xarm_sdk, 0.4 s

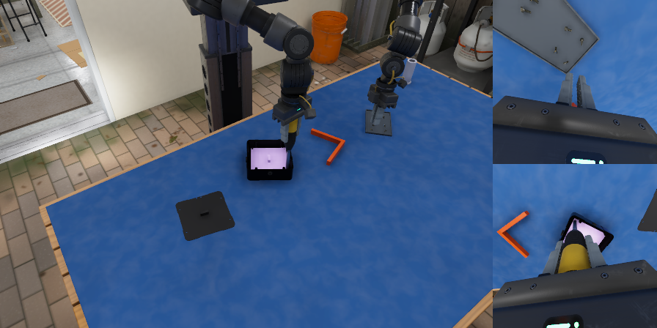R 577 -8 180, -1 0 -100, 34 -94 0, 36. L 484 383 59, 14 -14 -98, 98 -8 16, 10. Base. Camera 1324 -397 873, -68 23 -70, 33 94 -2
right.set_servo_cartesian([577.2, -7.7, 180.2, -179.7, 0.2, 19.9])
right.set_gripper_position(278)
left.set_servo_cartesian([483.8, 383.4, 59.3, 170.9, 7.2, 84.0])
left.set_gripper_position(74)
base.move(0.0, 0.0, 0.0)

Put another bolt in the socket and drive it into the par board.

right.set_servo_cartesian([577.1, -7.5, 181.5, -179.7, 0.2, 19.8])
right.set_gripper_position(1)
left.set_servo_cartesian([495.0, 427.6, 41.9, 179.4, 0.8, 105.3])
left.set_gripper_position(76)
base.move(0.2, 0.0, 0.0)
